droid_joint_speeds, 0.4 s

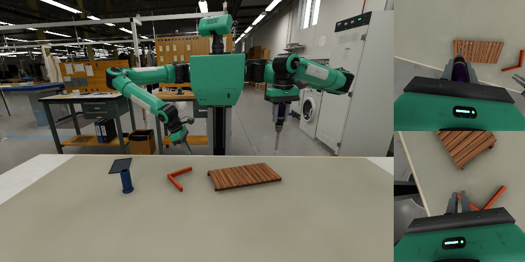R joints 91 39 -114 108 -80 48 -28, 516 -94 119, -8 40 -91, 100 -1 -9, 10. L joints 76 56 -66 113 87 -105 70, 531 292 293, 1 0 -100, 27 -96 0, 29. Torso joints 657. Base. Camera 1316 118 515, -92 -20 -33, -19 98 -4

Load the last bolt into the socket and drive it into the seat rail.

[0.22, 0.45, -0.17, 0.22, -0.13, 0.21, 0.21, 0.91, 0.02, -0.01, 0.02, -0.01, 0.02, -0.03, 0.00, 1.00, -0.015, 0.000, 0.000, 0.000]
